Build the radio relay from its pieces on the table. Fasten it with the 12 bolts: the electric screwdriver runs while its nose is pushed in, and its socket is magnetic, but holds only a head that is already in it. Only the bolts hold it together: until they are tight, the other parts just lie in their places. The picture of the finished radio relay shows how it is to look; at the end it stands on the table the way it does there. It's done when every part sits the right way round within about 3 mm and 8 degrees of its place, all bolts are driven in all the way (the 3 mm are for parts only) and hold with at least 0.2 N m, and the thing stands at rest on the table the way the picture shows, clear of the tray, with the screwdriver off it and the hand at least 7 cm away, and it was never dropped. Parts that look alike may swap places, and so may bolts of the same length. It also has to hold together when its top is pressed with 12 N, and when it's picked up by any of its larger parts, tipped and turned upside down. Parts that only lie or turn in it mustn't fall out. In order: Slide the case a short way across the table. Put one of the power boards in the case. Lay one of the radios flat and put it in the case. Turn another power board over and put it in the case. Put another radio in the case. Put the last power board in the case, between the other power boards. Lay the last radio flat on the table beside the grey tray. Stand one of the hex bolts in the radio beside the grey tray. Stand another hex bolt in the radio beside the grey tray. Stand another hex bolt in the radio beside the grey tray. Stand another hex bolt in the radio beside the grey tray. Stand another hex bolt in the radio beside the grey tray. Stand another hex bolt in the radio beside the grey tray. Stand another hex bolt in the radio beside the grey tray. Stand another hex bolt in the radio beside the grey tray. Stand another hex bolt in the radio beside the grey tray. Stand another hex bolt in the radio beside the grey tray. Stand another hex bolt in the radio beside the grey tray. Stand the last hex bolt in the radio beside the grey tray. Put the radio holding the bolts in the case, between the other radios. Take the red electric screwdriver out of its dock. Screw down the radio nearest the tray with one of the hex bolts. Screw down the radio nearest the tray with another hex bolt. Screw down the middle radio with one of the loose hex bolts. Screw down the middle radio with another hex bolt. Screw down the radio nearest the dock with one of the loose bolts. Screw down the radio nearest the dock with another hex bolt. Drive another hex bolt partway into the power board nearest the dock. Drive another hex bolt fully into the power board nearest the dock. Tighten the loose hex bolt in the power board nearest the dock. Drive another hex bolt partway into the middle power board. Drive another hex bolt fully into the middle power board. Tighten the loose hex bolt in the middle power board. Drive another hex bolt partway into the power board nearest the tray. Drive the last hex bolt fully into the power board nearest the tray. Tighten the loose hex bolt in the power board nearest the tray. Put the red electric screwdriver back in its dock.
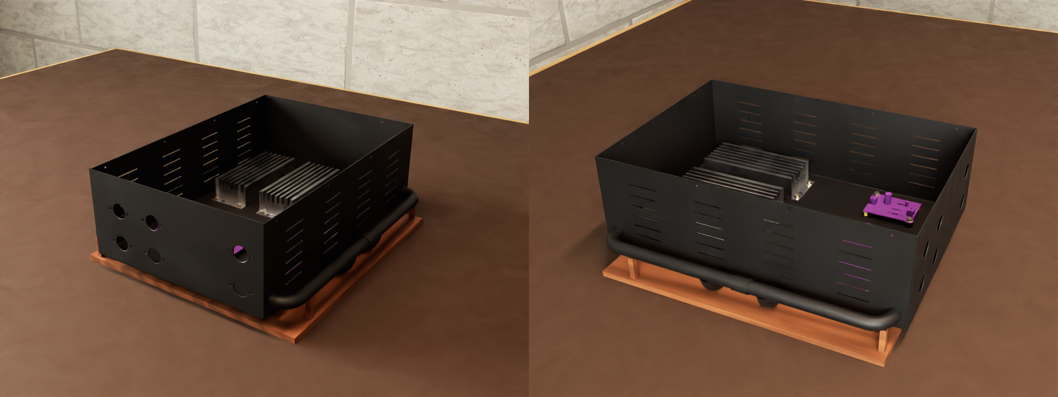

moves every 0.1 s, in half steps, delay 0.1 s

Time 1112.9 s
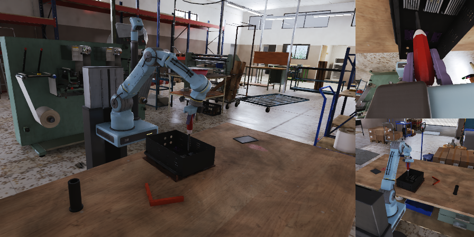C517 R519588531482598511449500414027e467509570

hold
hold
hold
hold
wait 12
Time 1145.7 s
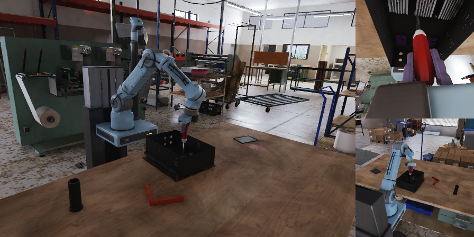C517 R513599526482598511449500414027e467511566

hold
R500508500
hold
hold
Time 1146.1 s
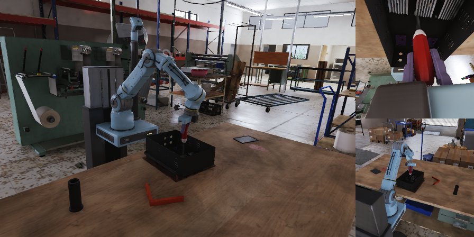C517 R513599526482598510449500414027e466511566

R500508500
hold
hold
R502508500
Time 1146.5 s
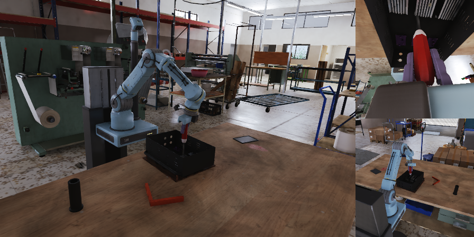C517 R513599526482598510449500414027e466511566

hold
R500508500
R500508500
R500508500
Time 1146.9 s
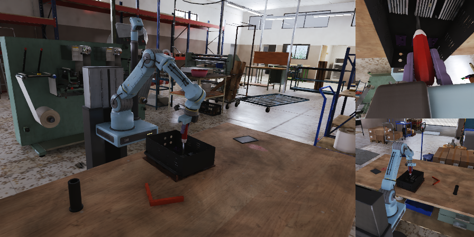C517 R513599526482598510449500414027e467511566

hold
hold
hold
hold
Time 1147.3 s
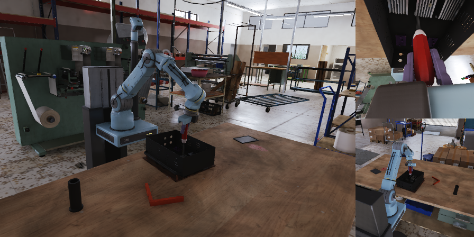C517 R513600526482598510449500414027e467511566

hold
R500508500
hold
hold
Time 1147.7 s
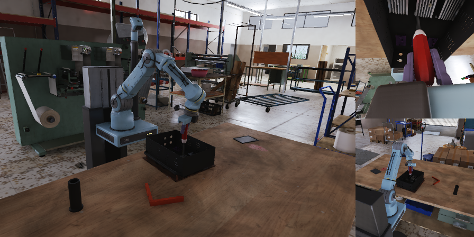C517 R513600526482598510449500414027e467511566

hold
hold
hold
hold
